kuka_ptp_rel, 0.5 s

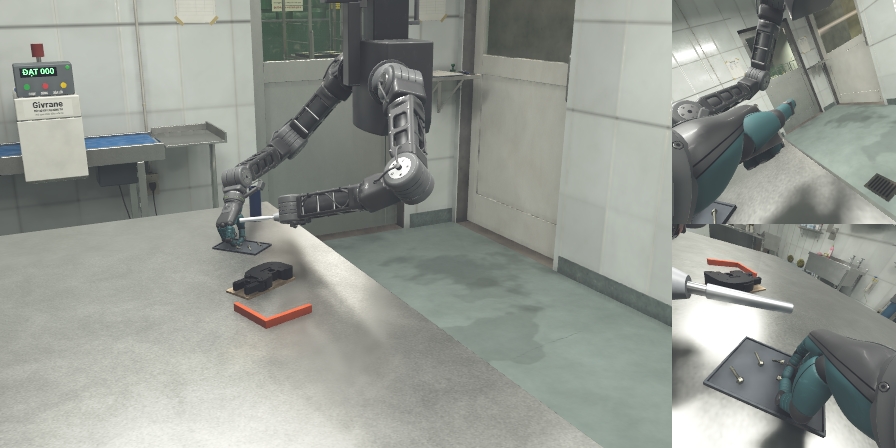R joints 36 22 -64 85 56 -44 1, 475 56 -2, -18 21 -96, 64 77 5, 0, tips 18 40 105, 19 54 107, 7 45 63, -10 43 56. L joints 14 56 -52 110 118 -59 -82, 274 110 53, -28 -43 -86, 11 87 -47, 0, tips 66 -95 79, 22 -45 83, 5 -43 78, -12 -42 75. Torso joints 362. Base. Camera 699 2073 700, -24 -92 -30, -97 26 -1

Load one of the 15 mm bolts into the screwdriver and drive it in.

R: PTP_REL {A1 5.84, A2 -1.85, A3 0.81, A4 -3.41, A5 11.66, A6 -5.22, A7 -11.96}
R: GRIP(0.2)
R: SET_index({index_x 0.1, index_y -1.4, index_z -0.9})
